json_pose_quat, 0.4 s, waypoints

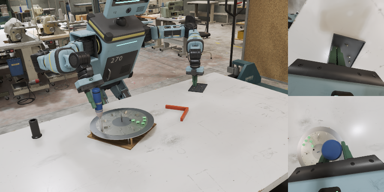R 594 -513 191, 50 0 -87, 0 -100 0, 34. L 488 308 15, 1 0 -100, 91 41 1, 2. Base. Camera 1489 -1026 645, -69 60 -39, 67 74 -6
{"right": {"position": [0.594, -0.513, 0.191], "rotation": [0.001, -0.966, 0.002, -0.259], "gripper": 0.034}, "left": {"position": [0.488, 0.308, 0.015], "rotation": [0.002, 0.542, 0.840, 0.002], "gripper": 0.002}, "base": [0.000, 0.000, 0.000]}

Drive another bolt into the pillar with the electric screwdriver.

{"right": {"position": [0.593, -0.505, 0.238], "rotation": [0.000, -0.966, 0.002, -0.259], "gripper": 0.000}, "left": {"position": [0.489, 0.295, 0.050], "rotation": [0.021, 0.609, 0.793, -0.021], "gripper": 0.000}}
